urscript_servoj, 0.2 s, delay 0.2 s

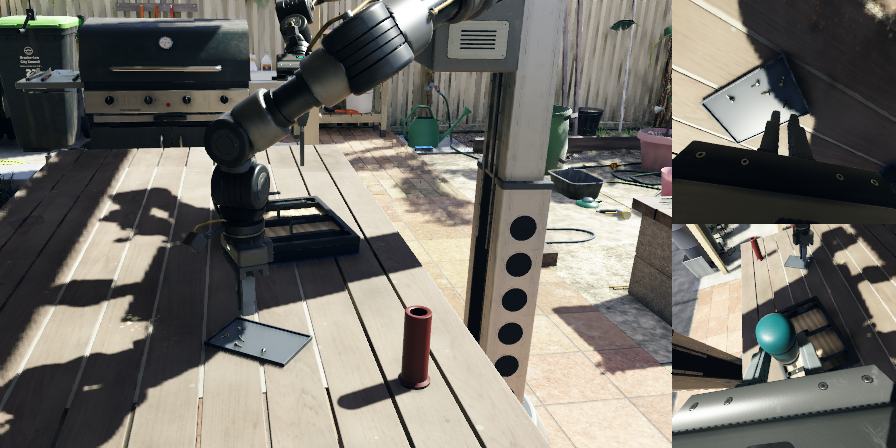R joints 87 47 -108 130 -27 -1 -110, 381 -79 300, -5 77 -64, 100 7 0, 36. L joints 66 52 -102 73 -56 -5 -49, 485 486 47, 0 0 -100, 35 -94 0, 12. Torso joints 850. Base. Camera 407 1458 543, -7 -94 -34, -100 7 2
servoj([1.5123, 0.8215, -1.8919, 2.2722, -0.4629, -0.0104, -1.9121]) # right
rq_move(171) # right
servoj([1.1539, 0.9115, -1.7849, 1.2683, -0.9794, -0.0852, -0.8579]) # left
rq_move(226) # left
set_torso([0.850])
set_base([0.000, 0.000, 0.0000])

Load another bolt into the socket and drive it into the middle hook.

servoj([1.5129, 0.8230, -1.8914, 2.2732, -0.4620, -0.0090, -1.9121]) # right
rq_move(194) # right
servoj([1.1494, 0.9074, -1.7865, 1.2623, -0.9741, -0.0851, -0.8648]) # left
set_base([0.000, 0.000, -0.0001])
